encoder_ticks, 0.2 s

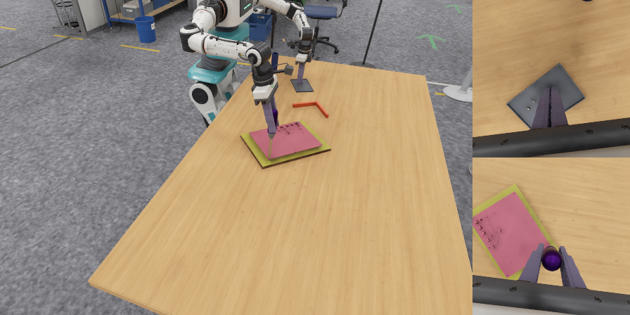R joints 82 81 -77 63 91 -80 -18, 468 -651 175, 26 0 -96, 0 -100 0, 32. L joints 68 21 -86 91 70 -87 -115, 446 59 16, 0 0 -100, 8 100 0, 2. Torso joints 345. Base. Camera 647 -1538 783, -26 72 -64, 94 34 0
2986,2965,1168,2769,3086,1141,1847,32,2824,2285,1069,3081,2840,1063,741,2,345,0,0,2048

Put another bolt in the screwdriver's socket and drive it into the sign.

2979,2959,1165,2759,3089,1147,1841,0,2848,2287,1089,3097,2863,1031,759,3,345,0,0,2048
